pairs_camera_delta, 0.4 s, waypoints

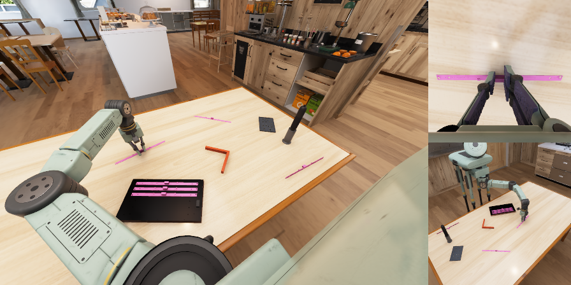R -381 38 744, 0 71 71, -79 44 -44, 17. Base. Head -30 45. Camera 576, 0 -71 -71

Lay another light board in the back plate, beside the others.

position x=+8 y=-16 z=-32 rotation rx=+0.1 ry=+1.0 rz=+1.1 grip=-6 | base forward=+0 left=+0 turn_left=+0.0
